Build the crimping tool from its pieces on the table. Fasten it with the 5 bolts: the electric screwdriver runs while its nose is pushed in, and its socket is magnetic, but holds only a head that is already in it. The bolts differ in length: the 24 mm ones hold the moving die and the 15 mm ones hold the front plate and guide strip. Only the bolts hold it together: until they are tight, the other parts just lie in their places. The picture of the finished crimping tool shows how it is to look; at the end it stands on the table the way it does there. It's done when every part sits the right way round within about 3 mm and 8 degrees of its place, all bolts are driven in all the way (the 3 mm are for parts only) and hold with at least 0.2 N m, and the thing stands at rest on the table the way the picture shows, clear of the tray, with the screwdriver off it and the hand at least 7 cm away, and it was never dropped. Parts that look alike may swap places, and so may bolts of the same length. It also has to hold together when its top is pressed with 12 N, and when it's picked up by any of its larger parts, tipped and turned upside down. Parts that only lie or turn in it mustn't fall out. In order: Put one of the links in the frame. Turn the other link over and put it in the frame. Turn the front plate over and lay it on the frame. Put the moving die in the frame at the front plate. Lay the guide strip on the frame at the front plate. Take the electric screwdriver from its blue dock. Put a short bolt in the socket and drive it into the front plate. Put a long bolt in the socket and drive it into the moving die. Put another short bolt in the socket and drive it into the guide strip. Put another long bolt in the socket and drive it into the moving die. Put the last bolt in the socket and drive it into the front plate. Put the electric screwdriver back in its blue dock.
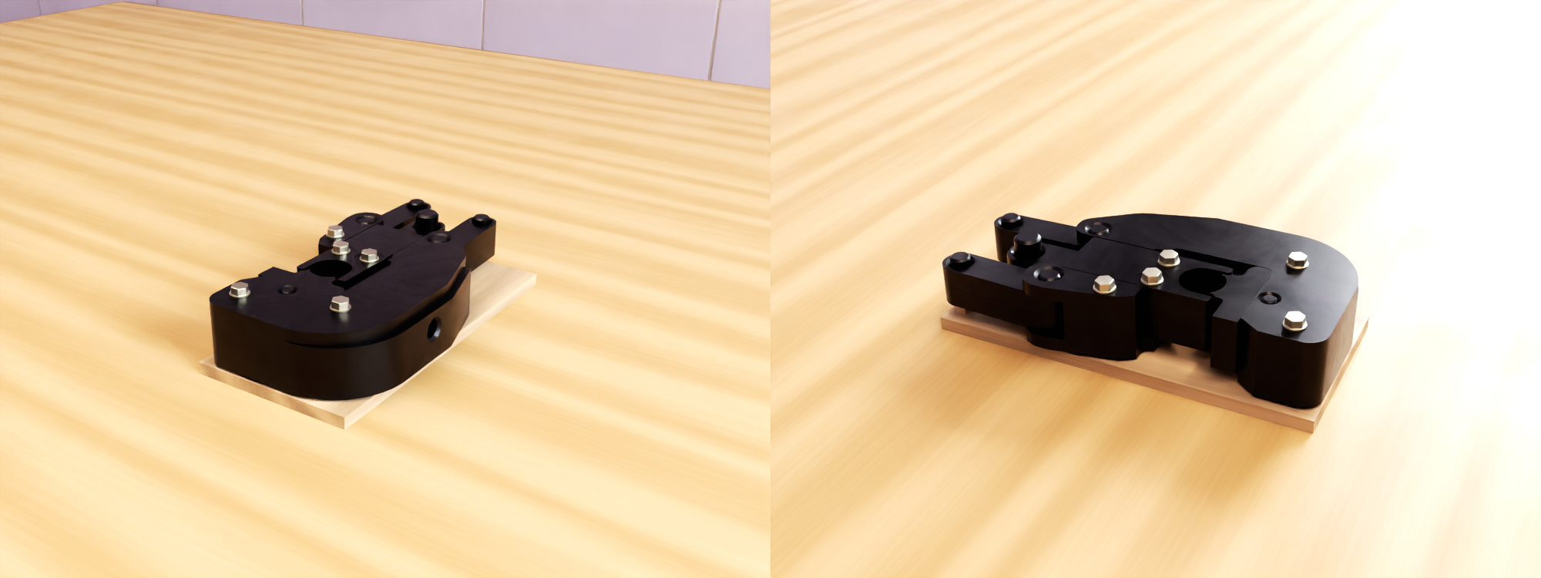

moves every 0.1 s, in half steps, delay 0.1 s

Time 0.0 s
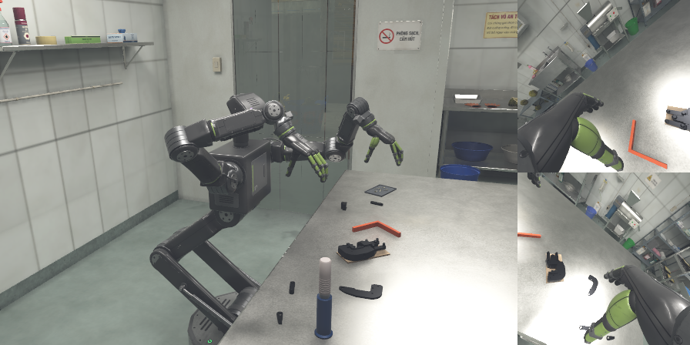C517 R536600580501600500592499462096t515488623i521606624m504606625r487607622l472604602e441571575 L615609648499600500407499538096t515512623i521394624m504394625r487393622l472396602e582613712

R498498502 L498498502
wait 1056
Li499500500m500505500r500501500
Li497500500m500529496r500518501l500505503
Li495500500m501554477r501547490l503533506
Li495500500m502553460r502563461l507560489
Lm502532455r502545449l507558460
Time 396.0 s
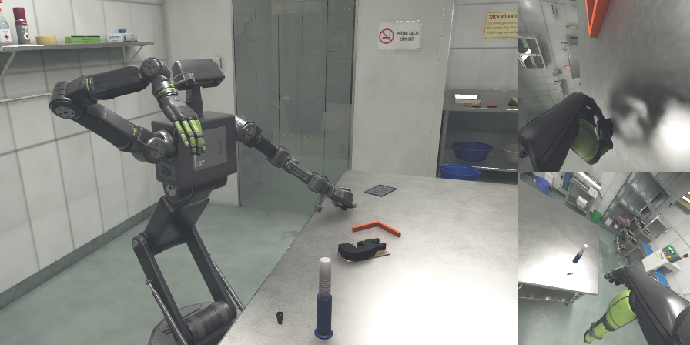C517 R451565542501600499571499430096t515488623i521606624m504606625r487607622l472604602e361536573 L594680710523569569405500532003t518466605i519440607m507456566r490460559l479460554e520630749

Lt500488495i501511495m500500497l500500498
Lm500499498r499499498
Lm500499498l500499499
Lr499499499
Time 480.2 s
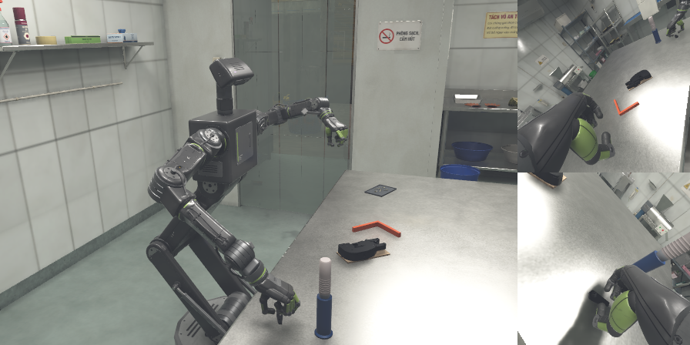C517 R512682513501600500600499497012t518527606i517567608m506543574r490540566l478539560e434594546 L582611711509598482453520586016t517475606i517431607m506456574r490460566l479461559e522590798

R498514500
R498504502
hold
hold
hold
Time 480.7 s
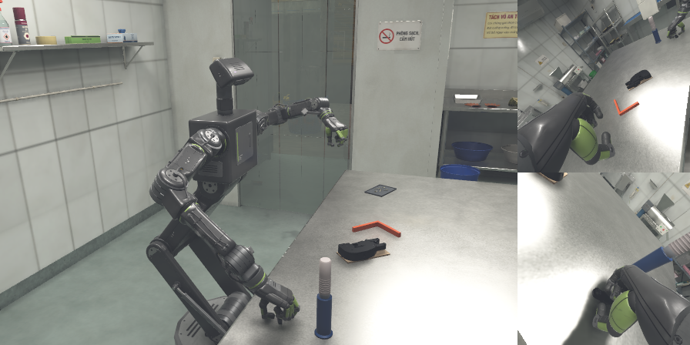C517 R512684513501600500600499497012t518527606i517567608m506543574r490540566l478539560e435595546 L582611711509598482453520586016t517475606i517431607m506456574r490460566l479461559e522590798

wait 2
R500500500
R500502500
hold
R500502502
R498504502
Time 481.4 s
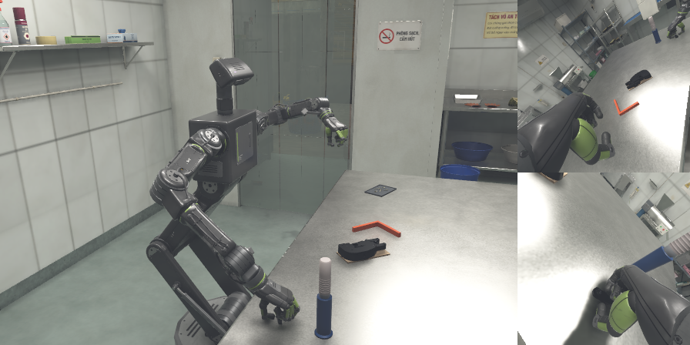C517 R512685513501600500600499497012t518527606i517567607m506543574r490540566l478539560e435596546 L582611711509598482453520586016t517475606i517431607m506456574r490460566l479461559e522590798

R498504502t500502500i500498500
Ri500499500
Rt500505499i501496499m500500498r500500498l500500498
Rt500508498i501493498m500500497r500500497l501500497
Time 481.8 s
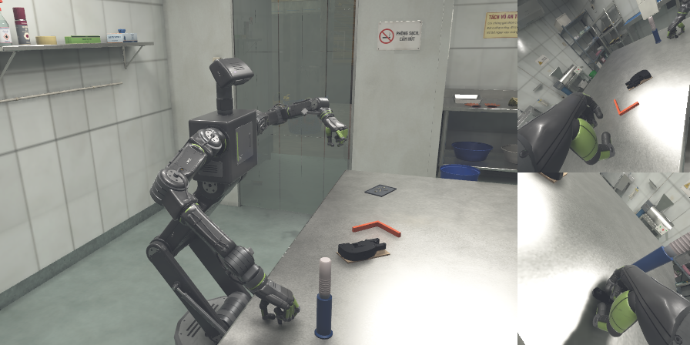C517 R512685513501600500600499497010t518529606i518565607m506543574r490540566l478539559e435596546 L582611711509598482453520586016t517475606i517431607m506456574r490460566l479461559e522590798

R498504500i501493498m500500497
Rt501506498i501494498m500500497r500500497l501501497
Rm500500497r500500497
Rt501504499i501495499m500500497l500500498
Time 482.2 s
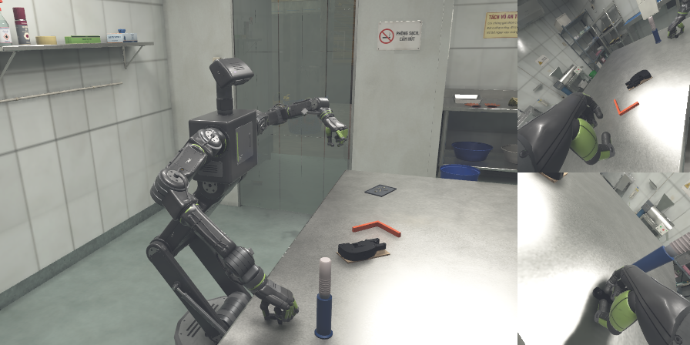C517 R512685513501600500600499497003t518534604i518561605m506543570r490540562l479540555e436596546 L582611711509598482453520586016t517475606i517431607m506456574r490460566l479461559e522590798

R498504502t500505499m500500497r500500497l500500498
Ri501494499m500500497l500500498
R498504502t500506498i501494499m500500497r500501497l500501498
Ri501493498m500500497l500501498
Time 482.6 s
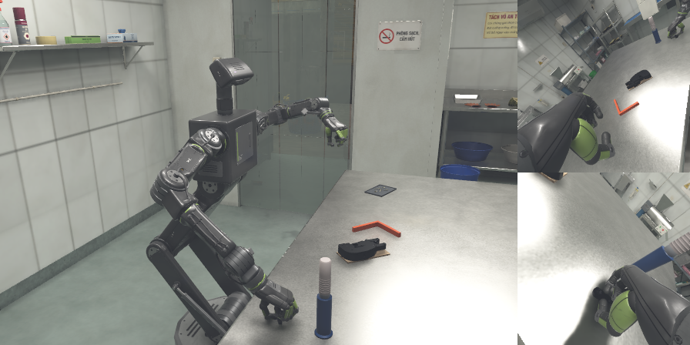C517 R512685512501600500600499497002t518535605i519561606m506543566r490540559l479540553e436596546 L582611711509598482453521586016t517475606i517431607m506456574r490460566l479461559e522590798

R498504502m500501498r500501498
Rm500501498r500501498l500501499
Rt501507497l500501499
Rm500501499r500501499
R498502502r500502499
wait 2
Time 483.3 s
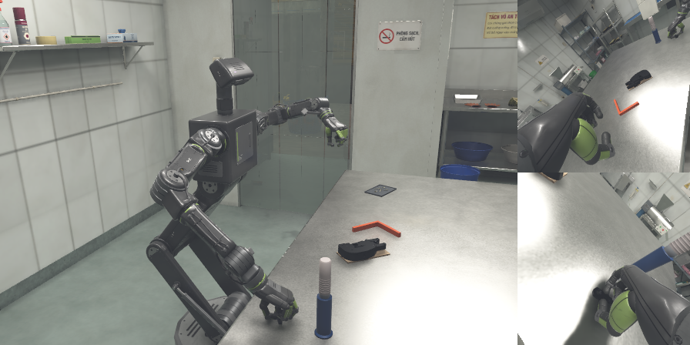C517 R512685513501600500600499497003t518535605i519560607m506545563r490543556l478542551e435596546 L582611711509598482453520586016t517475606i517431607m506456574r490460566l479461559e522590798

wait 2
Re482534510
hold
R496498501
R496490501
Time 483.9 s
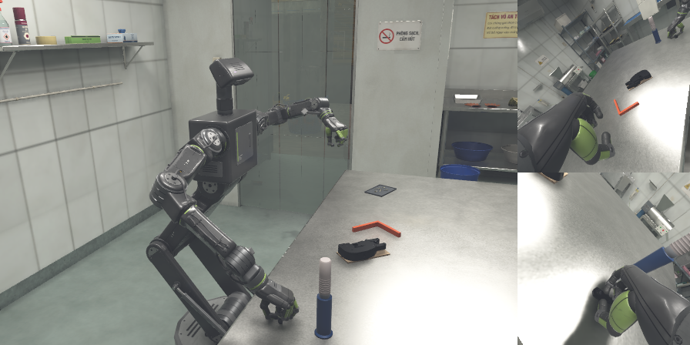C517 R512685513501600500600499497003t518535605i519560607m506545563r490543556l478542551e433600547 L582611711509598482453520586016t517475606i517431607m506456574r490460566l479461559e522590798

R498480500
R500468500i501492497
R500464502
R500466500t500508497
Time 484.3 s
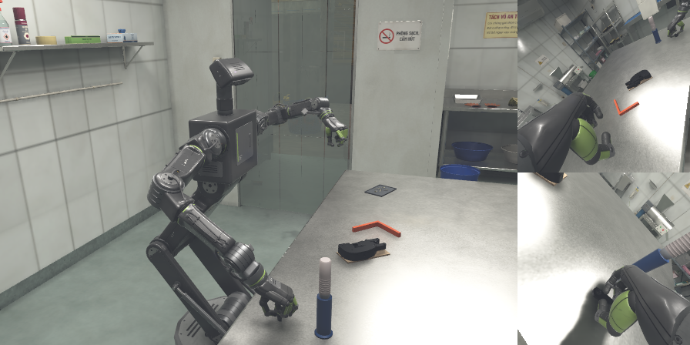C517 R512680513501600500600499497003t518535606i518560607m506545563r490543556l478542551e432596547 L582611711509598482453520586016t517475606i517431607m506456574r490460566l479461559e522590798

R498476500
R498488500
hold
Ri502492495
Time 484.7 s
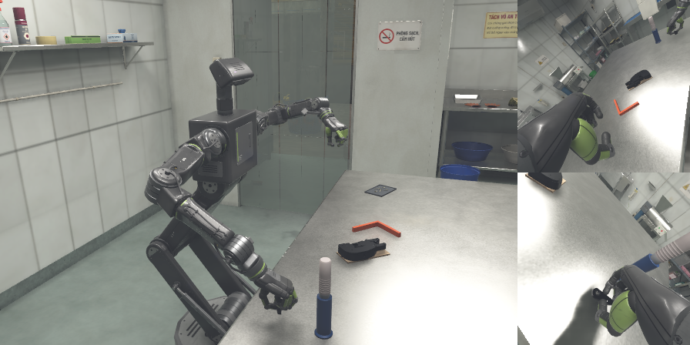C517 R512677513501600500600499497003t517535606i518560608m506545563r490543556l478542551e431595547 L582611711509598482453520586016t517475606i517431607m506456574r490460566l479461559e522590798

hold
hold
hold
hold
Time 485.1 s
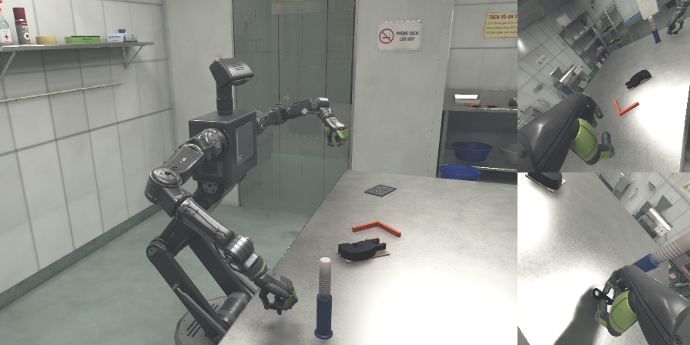C517 R512677513501600500600499497003t517535607i519560607m506545563r490543556l478542551e431595547 L582611711509598482453520586016t517475606i517431607m506456574r490460566l479461559e522590798

Ri501493496
Rt501508496
hold
hold
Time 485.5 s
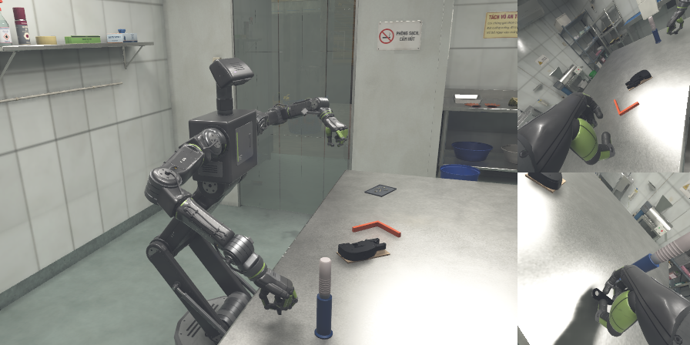C517 R512677513501600500600499497003t517535606i519560607m506545563r490543556l478542551e431595547 L582611711509598482453520586016t517475606i517431607m506456574r490460566l479461559e522590798

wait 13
Rt502508496
hold
hold
hold
hold
hold
hold
hold
hold
R500490502
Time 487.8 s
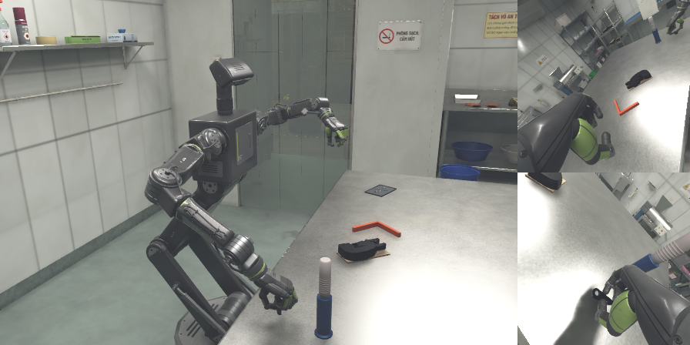C517 R512677513501600500600499497003t518534607i519560607m506545563r490543556l478542551e431595547 L582611711509598482453520586016t517475606i517431607m506456574r490460566l479461559e522590798

R498480502
R504468509500502500500
R517458519504506501500
R535454535510510506500
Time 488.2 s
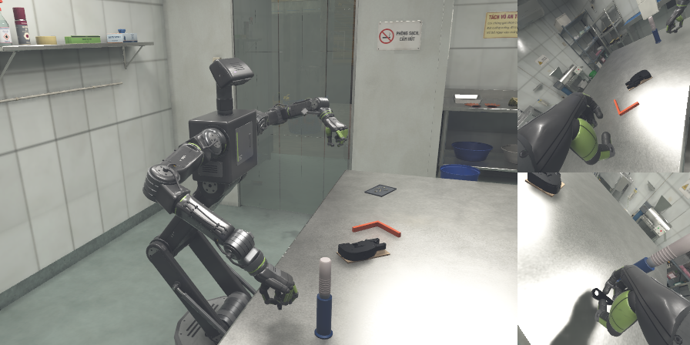C517 R513671515501600501600499495003t518534607i519560607m506545563r490543556l478542551e430592547 L582611711509598482453520586016t517475606i517431607m506456574r490460566l479461559e522590798

R551460556514514509500
R561466570517518511500
R564466574519520512500
R562468576521522512500
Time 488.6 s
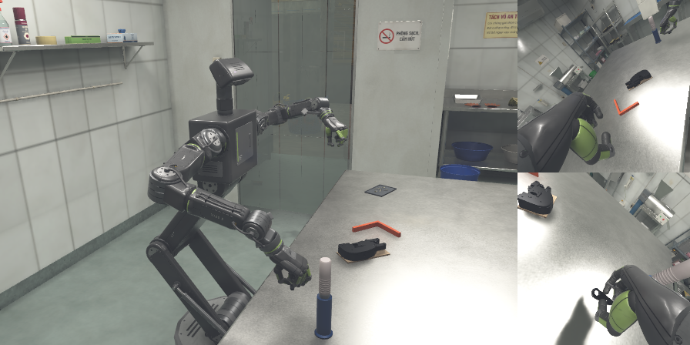C517 R525663529494599514598508483003t518534607i519560607m506545563r490543556l478542551e434595546 L582611711509598482453520586016t517475606i517431607m506456574r490460566l479461559e522590798

R562470576521522512500
R562470576519522512500
R564470576519520512500
R564472574519520512500e567522499
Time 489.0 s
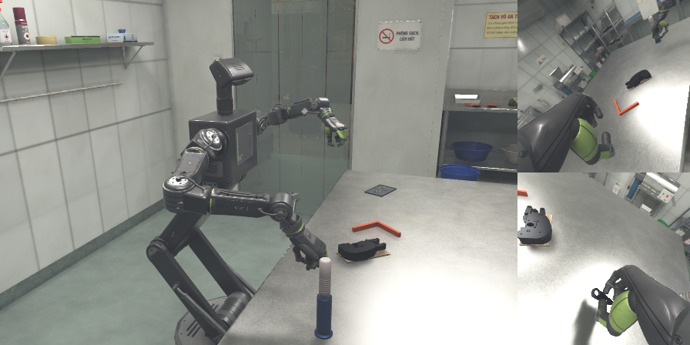C517 R538657546489595529593520470003t518534607i519560607m506545563r490543556l478542551e446602545 L582611711509598482453520586016t517475606i517431607m506456574r490460566l479461559e522590798

R562474574519522512500
R561480579513524511500
R561492583502524510500
R564504584490524508500
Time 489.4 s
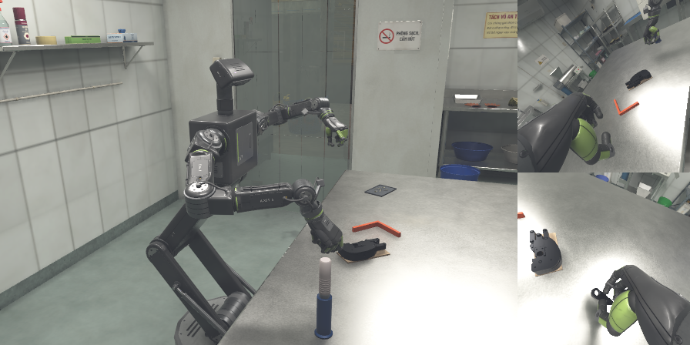C517 R552653563487591540585531457003t518534607i519560607m506545563r490543556l478542551e461607547 L582611711509598482453520586016t517475606i517431607m506456574r490460566l479461559e523590798

R562514585482526510500
R559518583479526509500
R557518582477526509500
R555518580475528510500
